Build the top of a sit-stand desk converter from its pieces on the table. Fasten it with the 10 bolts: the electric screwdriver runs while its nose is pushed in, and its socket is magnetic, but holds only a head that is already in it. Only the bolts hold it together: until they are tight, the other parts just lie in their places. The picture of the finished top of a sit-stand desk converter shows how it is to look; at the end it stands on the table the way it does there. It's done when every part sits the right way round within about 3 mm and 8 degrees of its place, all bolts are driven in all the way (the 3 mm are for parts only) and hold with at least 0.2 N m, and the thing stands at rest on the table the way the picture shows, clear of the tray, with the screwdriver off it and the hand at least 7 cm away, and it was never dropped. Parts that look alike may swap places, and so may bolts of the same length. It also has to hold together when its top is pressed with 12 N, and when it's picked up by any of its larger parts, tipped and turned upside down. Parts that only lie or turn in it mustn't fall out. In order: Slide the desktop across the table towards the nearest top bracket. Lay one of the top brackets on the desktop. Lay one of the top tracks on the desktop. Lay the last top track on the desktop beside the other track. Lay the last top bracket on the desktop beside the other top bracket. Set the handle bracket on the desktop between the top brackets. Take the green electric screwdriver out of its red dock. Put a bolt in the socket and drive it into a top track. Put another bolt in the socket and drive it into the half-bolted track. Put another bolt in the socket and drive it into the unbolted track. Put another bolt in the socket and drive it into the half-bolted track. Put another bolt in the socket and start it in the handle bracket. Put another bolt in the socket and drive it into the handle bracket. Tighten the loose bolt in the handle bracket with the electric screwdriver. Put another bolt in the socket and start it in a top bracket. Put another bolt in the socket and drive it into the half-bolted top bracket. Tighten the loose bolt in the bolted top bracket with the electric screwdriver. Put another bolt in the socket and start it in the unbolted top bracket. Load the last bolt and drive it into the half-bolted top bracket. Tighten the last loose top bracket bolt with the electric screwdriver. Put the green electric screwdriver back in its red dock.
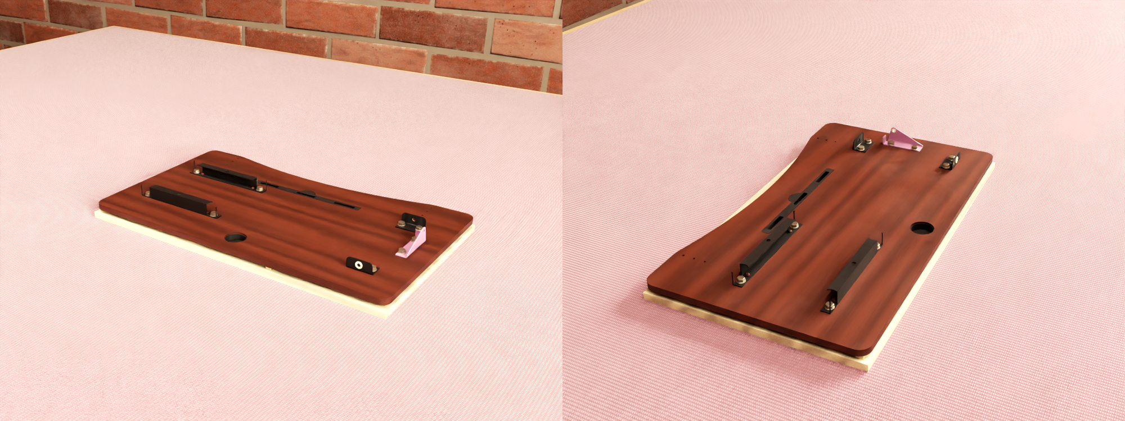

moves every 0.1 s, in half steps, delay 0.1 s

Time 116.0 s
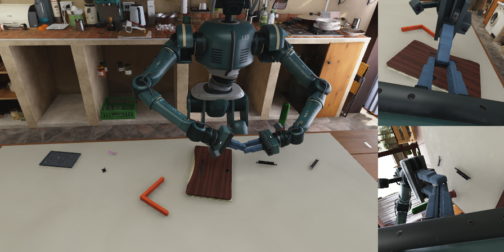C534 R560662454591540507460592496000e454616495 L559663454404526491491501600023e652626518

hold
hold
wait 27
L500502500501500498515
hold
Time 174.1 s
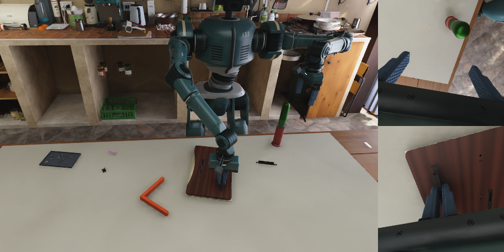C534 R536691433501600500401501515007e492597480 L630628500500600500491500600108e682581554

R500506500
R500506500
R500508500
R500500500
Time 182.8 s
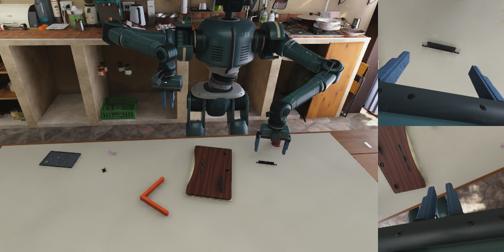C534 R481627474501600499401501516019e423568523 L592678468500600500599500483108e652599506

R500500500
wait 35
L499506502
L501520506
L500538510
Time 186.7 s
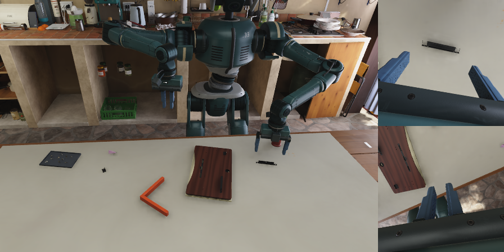C534 R481627474500600499401500516019e423568523 L592678468500600500599500483108e652599506

L499550509500498500500
L498550506
L501540506
L500524503
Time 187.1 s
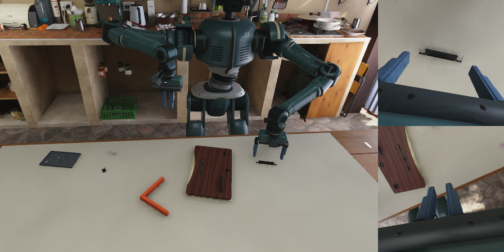C534 R481627474500600499401500516019e423568523 L592687469500600500599500484108e651604506

hold
hold
hold
hold
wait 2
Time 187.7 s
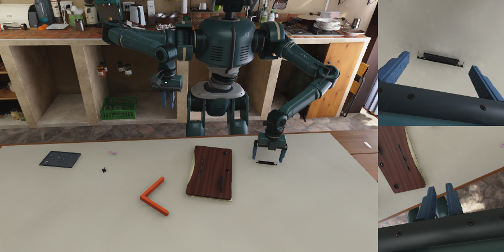C534 R481627474500600499401500516019e423568523 L592690470500600500599500484108e650605506

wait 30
L500504500
L500508500
L500512500
L500512500
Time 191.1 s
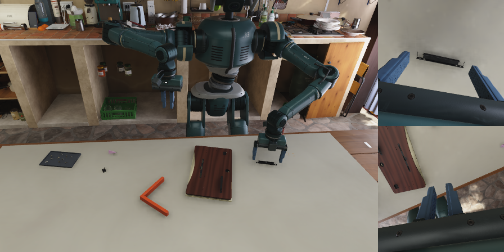C534 R481627474500600499401500516019e423568523 L592692470500600500599500484108e650606506

L500512500
L500512500499498502500
L501510498
L503510500
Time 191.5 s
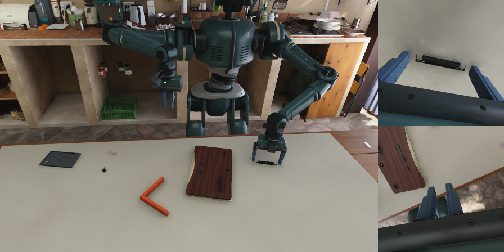C534 R481627474500600499401500516019e423568523 L592694470500600500599500484108e649607507

L501508498
L500508500
L500506500
L499506502
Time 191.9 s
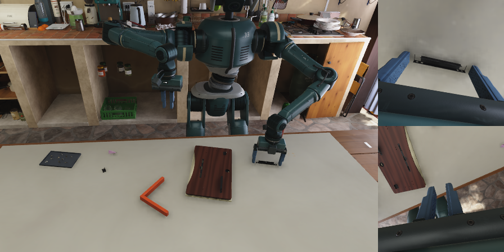C534 R481627474500600499401500516019e423568523 L593696469500600500599500485108e649608507

L498506499
L500500500
hold
hold
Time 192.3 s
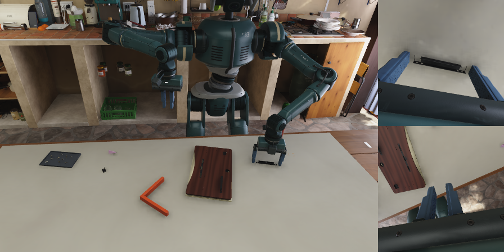C534 R481627474500600499401500516019e423568523 L593696469500600500599500485108e649608507

hold
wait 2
L500500500500500500494
hold
L497500500500500500494
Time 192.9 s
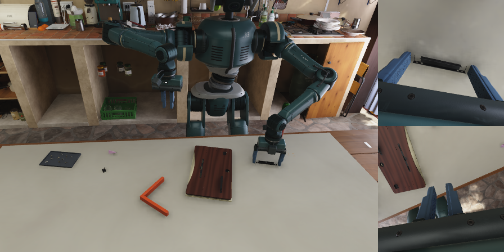C534 R481627474500600499401500516019e423568523 L593696469500600500599500485102e649608507

hold
L500500500500500500494
hold
L500500500500500500494
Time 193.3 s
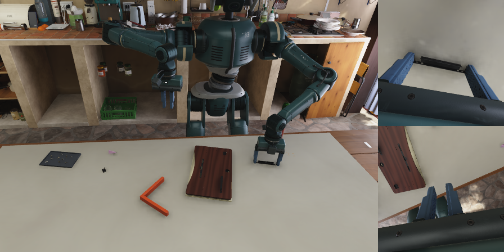C534 R481627474500600499401500516019e423568523 L592696469500600500599500485093e649608507

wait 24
R507502497500500497505 L500492500
R523508492500498493500 L497474500
R546516484501494488500 L496454499
R569524476501492481500 L495438496500496503500
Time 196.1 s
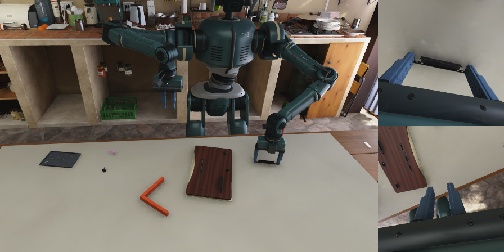C534 R483628473503600499401503515024e424567522 L592694470500600500599500485093e650607507

R584530472502490477500 L490436493501484508500
R589532468502490474500 L478444489502466518500
R593532466500490473500e539504447 L467458484503452527500
R597532469500490473500 L463472483505446531500
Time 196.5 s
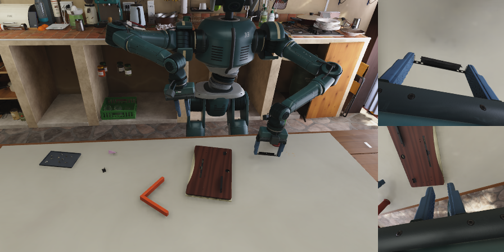C534 R500634468518598502402518509024e431567511 L590681468493600500600507497093e653602507

R597532469498490472500 L463480483508442530500
R594532469497490473500 L463484483512442531500
R591532470497490473500 L461482482514444532500
R591532467497490473500 L462482485517446535500
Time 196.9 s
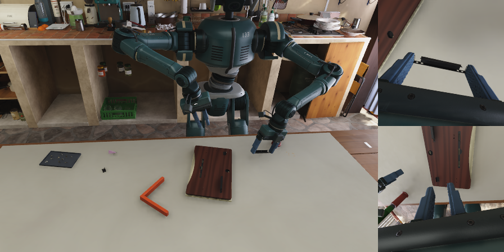C534 R522642460538592504408538500024e442573497 L581675464469595498585529544093e655605511

R589532468497492473500 L461480486520448534500
R586532473496494475500e546538464 L461482486523448534500
R577532482497494480500 L462482485525450533500
R566534491497496488500 L463480483530452534500
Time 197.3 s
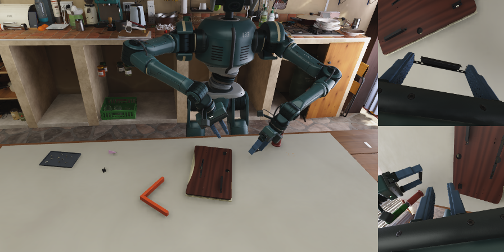C534 R539648454553585505415553495024e450579491 L573672461450587496557537573093e656608512

R554536497 L463478483533454533500
R546530498500500497500 L464478481534456535500
R539526501 L466478483537458534500
R530520502 L466480483535462533500
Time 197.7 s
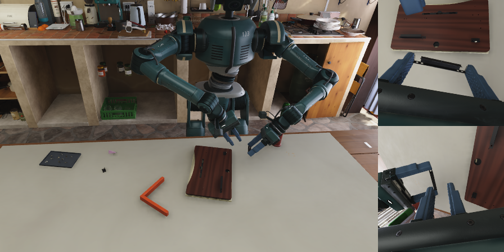C534 R551655453557582505418557493024e458585486 L566667458432573494519526595093e654613514

R519514501 L471482486532470528500
R507506500 L477486491525480520500
L486490492515488513500
hold
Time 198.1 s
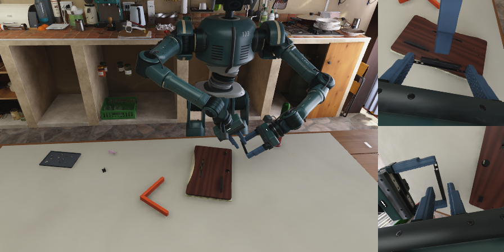C534 R556658453557582505419558493024e462587484 L559664455420559493494503600093e652617514

hold
L500500500500500500500
hold
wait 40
R505510504
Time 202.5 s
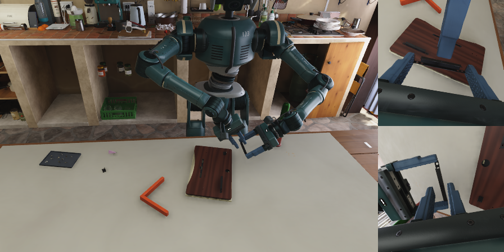C534 R556658454557582505419558493024e462587484 L559663454418557493492500600093e651618514

R511520505
R516528505
R516528502498502499500
R512522501
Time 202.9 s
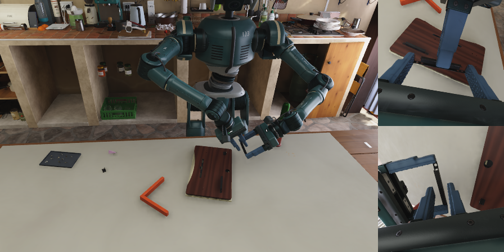C534 R558662454558582505419558493024e464589484 L559663454418557493492500600093e651618514

R507512500
R503504500
hold
R500500500500500500493
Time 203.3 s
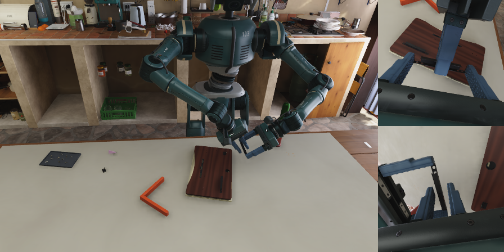C534 R560665454558581504419558493024e466590483 L559663454418557493492500600093e651618514

hold
R500500500500500500493
hold
R500500500500500500496
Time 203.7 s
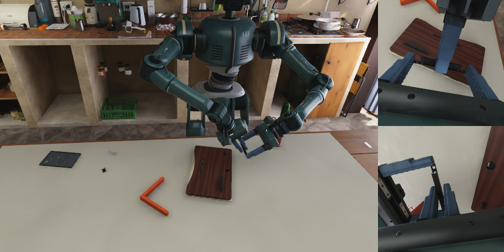C534 R560665454558581504419558493012e466590483 L559663454418557493492500600093e651618514

hold
R498500499499500502497
hold
hold
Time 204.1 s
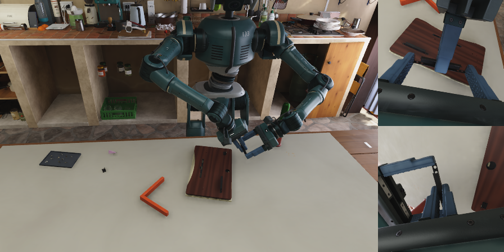C534 R560665454558582504419558493007e466590483 L558663454418557493492501600093e651618514

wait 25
L502500501500500500515
hold
hold
hold
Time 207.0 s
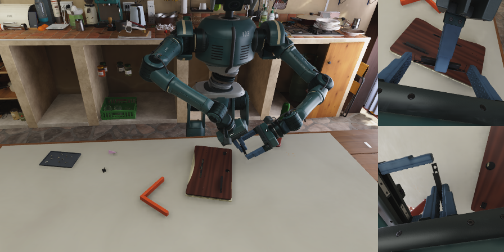C534 R559665454557582504418557493007e466590483 L559663454418557493492501600105e651618514

hold
L509492501
L523482502
L538474505
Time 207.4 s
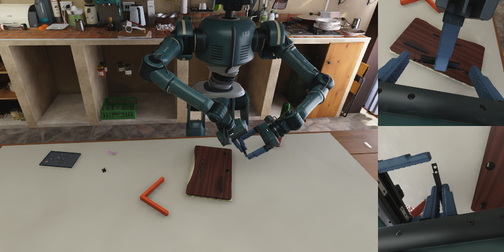C534 R559665454557582504418557493007e466590483 L560662455418557493492501600108e652618515

L551468512501500496500
R491506496502502504500 L561466522502500487500
R475512487503504512500 L568466532503500475500
R455520477504506522500 L576464538502500467500
